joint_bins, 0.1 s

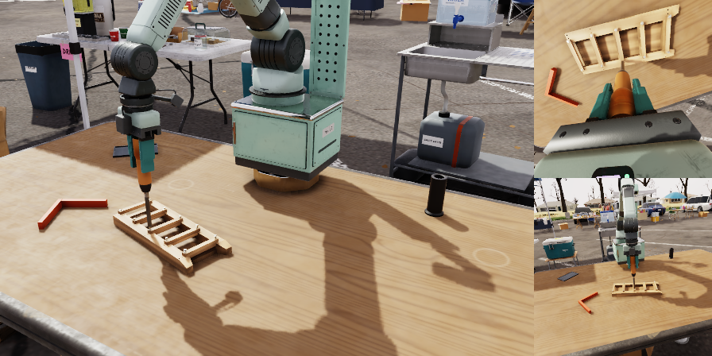R joints 3 37 -6 104 6 37 3, 490 -92 199, 4 0 -100, 27 96 1, 34. Camera 1232 675 616, -78 -47 -40, -52 86 0

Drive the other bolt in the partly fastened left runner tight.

128 128 128 128 128 128 128 0
